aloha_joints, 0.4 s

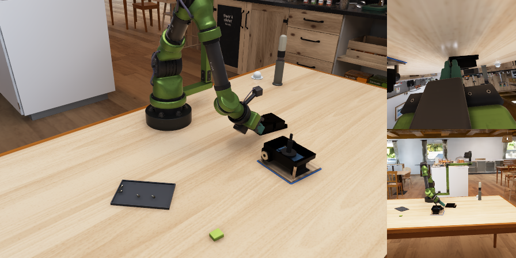R joints 16 33 15 133 -96 -51 -146, 295 154 29, 0 76 -65, -100 -2 -3, 6. Camera 875 -647 553, -66 58 -48, 66 75 0
[0.286, 0.579, 0.266, 2.320, -1.681, -0.892, -2.551, 0.06]

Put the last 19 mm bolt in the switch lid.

[0.285, 0.586, 0.264, 2.318, -1.680, -0.887, -2.557, 0.04]
